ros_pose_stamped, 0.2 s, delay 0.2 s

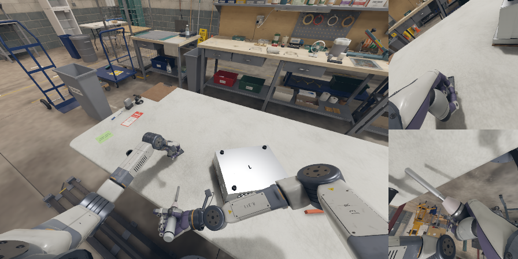R 273 176 877, 8 97 22, -29 23 -93, 0, tips 16 42 123, 17 50 125, 6 42 76, -10 39 73, -22 37 71. L 592 192 780, -14 -10 -98, -93 37 9, 0, tips 18 -40 106, 19 -53 108, 6 -45 66, -10 -42 59, -21 -40 53. Base. Camera 131 13 1466, 71 11 -70, 15 -99 0
right_pose: {position: {x: 0.2734, y: 0.1758, z: 0.8768}, orientation: {x: -0.614, y: 0.122, z: 0.090, w: 0.775}}
right_gripper: {position: 0.0000}
right_thumb: {thumb_x: 0.0161, thumb_y: 0.0417, thumb_z: 0.1231}
right_index: {index_x: 0.0169, index_y: 0.0497, index_z: 0.1251}
right_middle: {middle_x: 0.0059, middle_y: 0.0420, middle_z: 0.0756}
right_ring: {ring_x: -0.0098, ring_y: 0.0392, ring_z: 0.0732}
right_little: {little_x: -0.0217, little_y: 0.0375, little_z: 0.0710}
left_pose: {position: {x: 0.5923, y: 0.1915, z: 0.7805}, orientation: {x: 0.562, y: -0.822, z: 0.003, w: 0.087}}
left_gripper: {position: 0.0000}
left_thumb: {thumb_x: 0.0179, thumb_y: -0.0396, thumb_z: 0.1062}
left_index: {index_x: 0.0189, index_y: -0.0530, index_z: 0.1079}
left_middle: {middle_x: 0.0062, middle_y: -0.0445, middle_z: 0.0659}
left_ring: {ring_x: -0.0097, ring_y: -0.0422, ring_z: 0.0589}
left_little: {little_x: -0.0214, little_y: -0.0404, little_z: 0.0534}
base: {forward: 0.0000, left: 0.0000, turn_left: 0.000}

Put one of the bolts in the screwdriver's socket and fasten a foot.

right_pose: {position: {x: 0.2739, y: 0.1758, z: 0.8769}, orientation: {x: -0.616, y: 0.122, z: 0.089, w: 0.773}}
right_thumb: {thumb_x: 0.0234, thumb_y: 0.0717, thumb_z: 0.1071}
right_index: {index_x: 0.0239, index_y: 0.0170, index_z: 0.1055}
right_middle: {middle_x: 0.0060, middle_y: 0.0421, middle_z: 0.0718}
right_ring: {ring_x: -0.0098, ring_y: 0.0405, ring_z: 0.0660}
right_little: {little_x: -0.0207, little_y: 0.0392, little_z: 0.0595}
left_pose: {position: {x: 0.5520, y: 0.1691, z: 0.7777}, orientation: {x: 0.364, y: -0.922, z: 0.008, w: 0.134}}
left_thumb: {thumb_x: 0.0184, thumb_y: -0.0419, thumb_z: 0.1051}
left_index: {index_x: 0.0191, index_y: -0.0495, index_z: 0.1058}
left_middle: {middle_x: 0.0061, middle_y: -0.0443, middle_z: 0.0659}
left_ring: {ring_x: -0.0098, ring_y: -0.0423, ring_z: 0.0589}
left_little: {little_x: -0.0211, little_y: -0.0404, little_z: 0.0534}
base: {forward: 0.0000, left: 0.0001, turn_left: 0.000}
